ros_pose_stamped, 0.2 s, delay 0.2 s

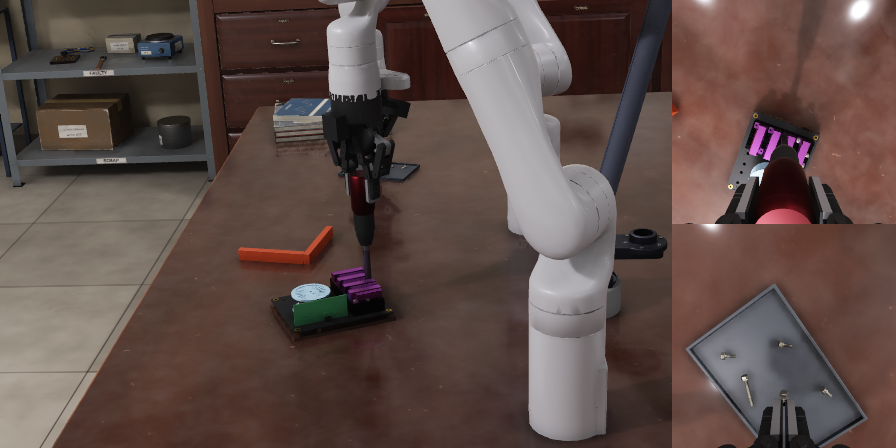R 372 -670 812, -1 2 -100, 81 59 0, 2. L 334 -14 964, -1 -1 -100, -71 70 0, 38. Camera 175 1571 1524, 12 -92 -36, -99 -10 -7
right_pose: {position: {x: 0.3718, y: -0.6699, z: 0.8117}, orientation: {x: -0.453, y: -0.891, z: -0.004, w: 0.010}}
right_gripper: {position: 0.0015}
left_pose: {position: {x: 0.3337, y: -0.0135, z: 0.9644}, orientation: {x: 0.385, y: -0.923, z: 0.003, w: 0.008}}
left_gripper: {position: 0.0375}

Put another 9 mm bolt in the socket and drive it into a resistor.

right_pose: {position: {x: 0.3740, y: -0.5918, z: 0.8154}, orientation: {x: -0.446, y: -0.892, z: -0.028, w: 0.071}}
right_gripper: {position: 0.0000}
left_pose: {position: {x: 0.3334, y: -0.0122, z: 0.9547}, orientation: {x: 0.385, y: -0.923, z: 0.005, w: 0.010}}
left_gripper: {position: 0.0278}
